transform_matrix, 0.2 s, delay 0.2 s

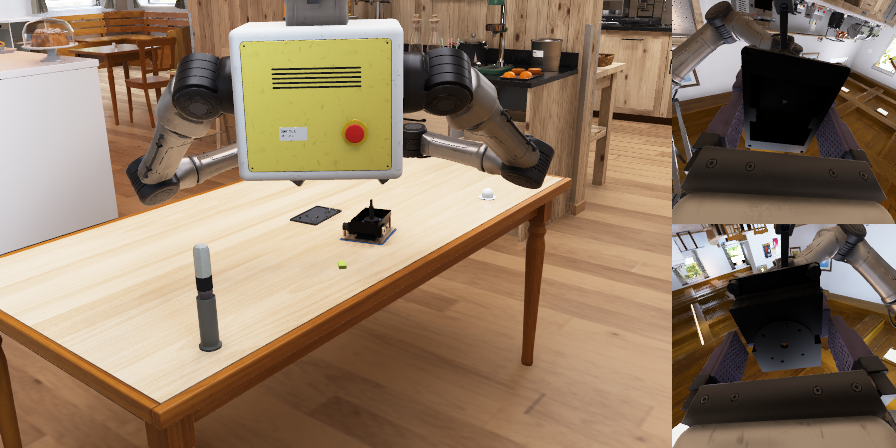R 470 -30 306, 0 100 -1, -100 0 0, 94. L 470 4 305, 0 -100 0, 100 0 0, 81. Base. Camera -1323 -92 733, 94 5 -34, 4 -100 -3
right matrix: 0.004 -1.000 0.004 0.470 -0.010 0.004 1.000 -0.030 -1.000 -0.004 -0.010 0.306; gripper: 0.094
left matrix: 0.002 1.000 0.001 0.470 0.000 0.001 -1.000 0.004 -1.000 0.002 0.000 0.305; gripper: 0.081
base: 0.000 0.000 0.000

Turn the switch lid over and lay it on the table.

right matrix: 0.005 -1.000 0.005 0.470 -0.011 0.005 1.000 -0.028 -1.000 -0.005 -0.011 0.306; gripper: 0.054
left matrix: 0.003 1.000 0.001 0.470 -0.002 0.001 -1.000 0.004 -1.000 0.003 0.002 0.305; gripper: 0.071
